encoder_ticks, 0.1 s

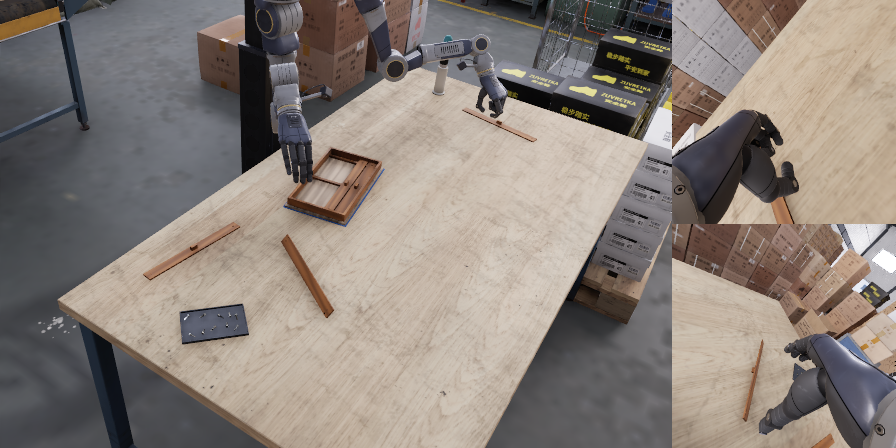R joints 10 7 41 129 4 -84 -10, 347 -464 222, 18 -17 -97, 72 -65 24, 96, tips 15 -12 123, 21 106 124, 4 106 125, -13 107 122, -28 104 102. L joints 27 30 17 70 24 -82 -62, 520 413 61, 0 -1 -100, -94 34 0, 15, tips 17 -26 106, 17 -68 107, 6 -44 74, -10 -41 66, -21 -39 59. Torso joints 610. Base. Camera 1088 -1570 1115, -39 68 -62, 84 54 7
2162,2131,2516,3519,2093,1088,1937,96,15,-12,123,21,106,124,4,106,125,-13,107,122,-28,104,102,2353,2395,2238,2842,2327,1119,1342,15,17,-26,106,17,-68,107,6,-44,74,-10,-41,66,-21,-39,59,610,0,0,2048

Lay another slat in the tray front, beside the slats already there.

2162,2131,2516,3520,2092,1088,1937,96,15,-12,123,21,106,124,4,106,125,-13,107,122,-28,104,102,2394,2453,2248,2736,2302,1176,1332,15,17,-26,106,17,-68,107,6,-44,74,-10,-41,65,-21,-39,59,610,0,0,2048
